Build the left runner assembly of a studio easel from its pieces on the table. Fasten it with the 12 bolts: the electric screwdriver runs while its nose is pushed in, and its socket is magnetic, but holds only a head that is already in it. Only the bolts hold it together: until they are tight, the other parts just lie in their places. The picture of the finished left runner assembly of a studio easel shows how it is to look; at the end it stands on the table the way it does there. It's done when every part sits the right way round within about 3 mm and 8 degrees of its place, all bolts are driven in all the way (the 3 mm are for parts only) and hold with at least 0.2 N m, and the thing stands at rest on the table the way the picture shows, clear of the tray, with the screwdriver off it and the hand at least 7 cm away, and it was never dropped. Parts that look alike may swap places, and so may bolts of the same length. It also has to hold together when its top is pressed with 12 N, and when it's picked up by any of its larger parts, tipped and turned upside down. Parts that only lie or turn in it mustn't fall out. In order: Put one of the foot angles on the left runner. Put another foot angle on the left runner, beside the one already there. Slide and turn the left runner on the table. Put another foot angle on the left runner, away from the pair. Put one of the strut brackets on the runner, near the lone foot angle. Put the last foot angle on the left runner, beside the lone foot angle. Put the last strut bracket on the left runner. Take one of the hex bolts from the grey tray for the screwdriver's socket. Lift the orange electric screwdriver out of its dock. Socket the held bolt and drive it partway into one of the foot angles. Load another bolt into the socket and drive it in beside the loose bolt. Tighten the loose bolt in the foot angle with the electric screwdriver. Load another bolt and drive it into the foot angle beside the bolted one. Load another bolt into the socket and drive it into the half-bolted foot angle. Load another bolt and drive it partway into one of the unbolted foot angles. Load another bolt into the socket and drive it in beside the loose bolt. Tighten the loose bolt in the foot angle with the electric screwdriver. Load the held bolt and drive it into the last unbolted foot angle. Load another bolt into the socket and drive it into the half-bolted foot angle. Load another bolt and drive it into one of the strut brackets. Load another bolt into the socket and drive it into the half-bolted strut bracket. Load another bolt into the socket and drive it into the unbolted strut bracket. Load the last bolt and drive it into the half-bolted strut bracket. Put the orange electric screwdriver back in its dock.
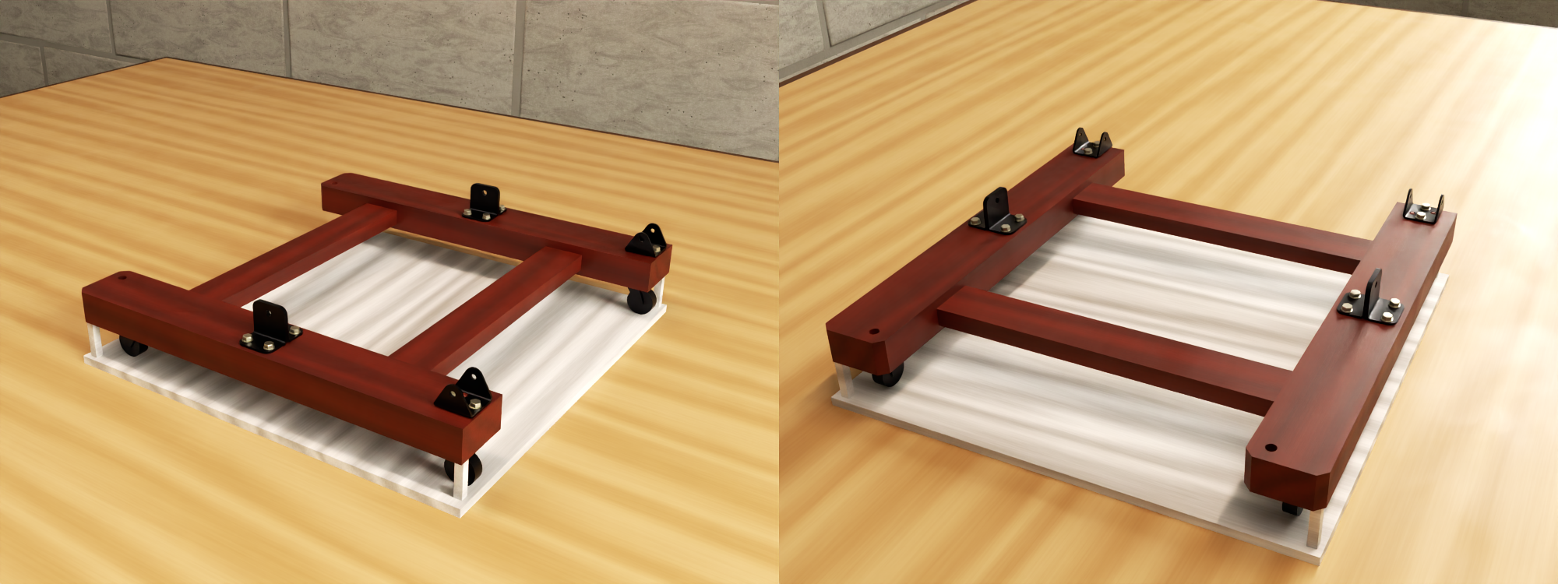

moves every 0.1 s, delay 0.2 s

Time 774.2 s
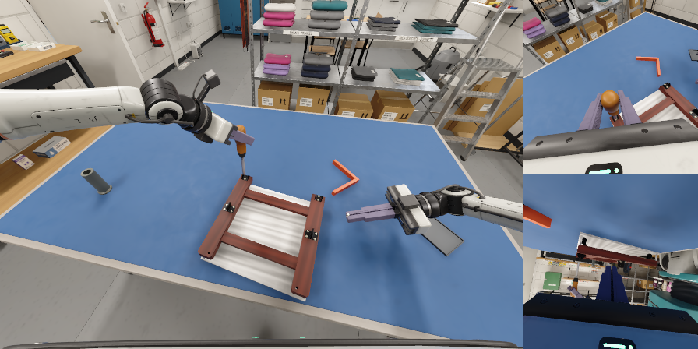C549 R562624318405532500500500400002e627554260 L487589365549570552573500432035e394529288

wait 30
L500498500
L500497500
L503495498500501500500
L509493495500502500500
L518492489500504500500
L528493483500506500500e511492507
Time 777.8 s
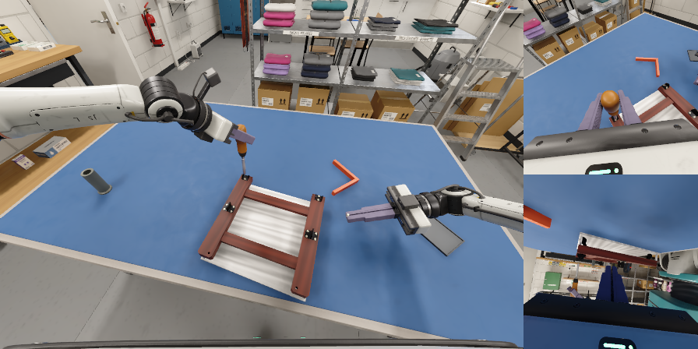C549 R562624318405532500500500400002e627554260 L488588365550570552572500431035e394529288

L537493478500508500500
L543494475500510500500
L545494473500511500500
L546493472500511500500
L547493472500511500500
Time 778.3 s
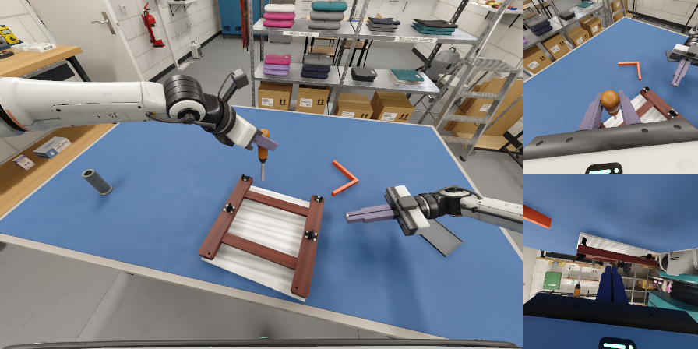C549 R562625318405532500500500400002e627555260 L507585354556570544562500421035e401527293

L547493472500511499500
L547493472500511499500
L547493472500511500500e533494509
L546493472501510500500
L546493472501510499500
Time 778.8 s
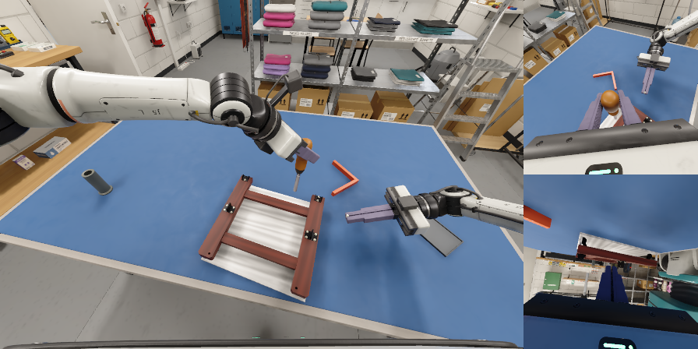C549 R562625318405532500500500400002e627555260 L533582339564570531544499410035e416526299

L545494472500511499500
L544495474500511500500
L539497477500509500500
L532500480500507499500
L522504485500505499500
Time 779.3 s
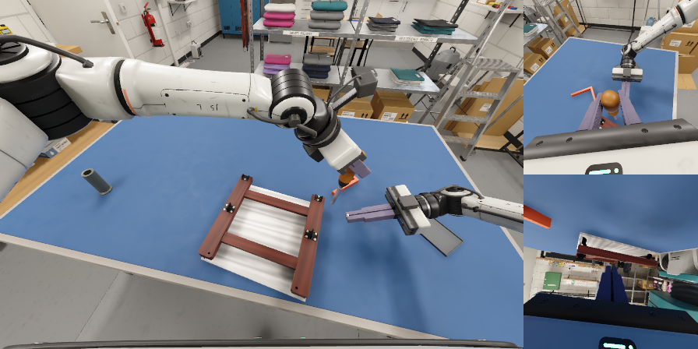C549 R562624318405532500500500400002e627555260 L558579325569570518525500403035e436525302

L512508492500503500500
L505510497
L502507499
L500504500
hold
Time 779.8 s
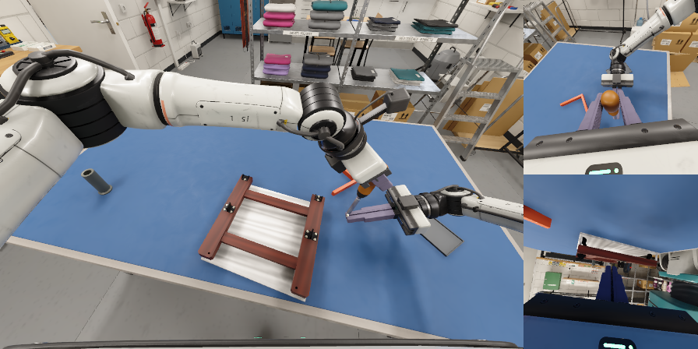C549 R562624318405532500500500400002e627555260 L567583319570570514519500402035e445528302

hold
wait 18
L500500499
L501501499
L501502499
L500502500
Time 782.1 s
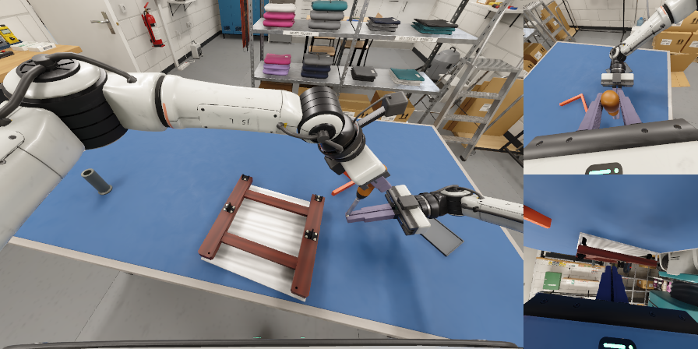C549 R562624318405532500500500400002e627555260 L567583319571570514519500402035e445528303

L500502500
L500502500
hold
hold
hold
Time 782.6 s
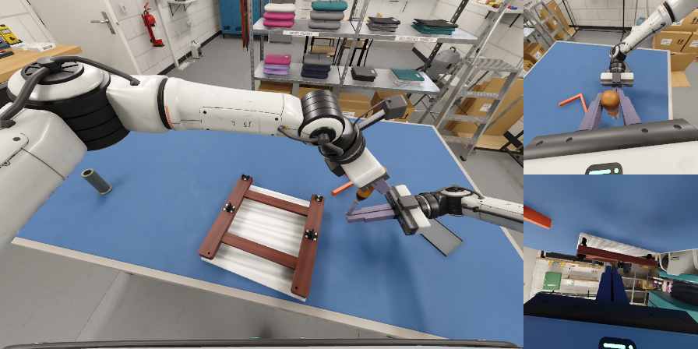C549 R562625318405532500500500400002e627555260 L567585319570570514519500402035e446529303

hold
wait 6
L500500500501500499500
hold
hold
hold
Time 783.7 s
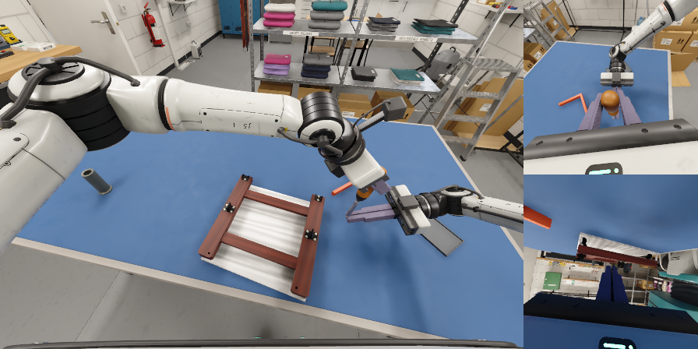C549 R562625318405532500500500400002e627555260 L567585319571570514519500402035e446529303

L500499500
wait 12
R500500500500500500515
R500500500500500500508
hold
hold
hold
hold
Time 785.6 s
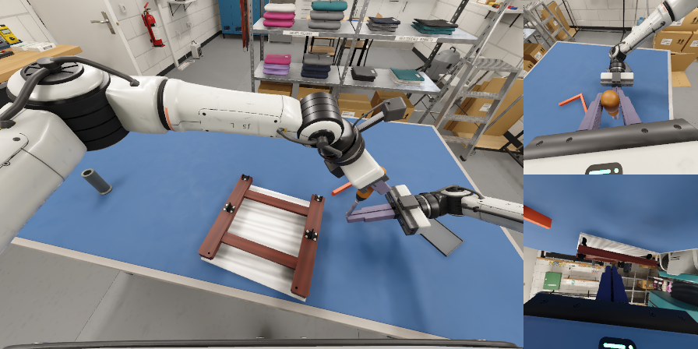C549 R562624318405532500500500400007e627555260 L567585319571569514519500402035e445529303

R501500500
R503499500 L500497500
R507497499 L497494501
R513495498 L493492504500499500500
R520492494 L485493509500497500500
R526489490 L477494515499495500500
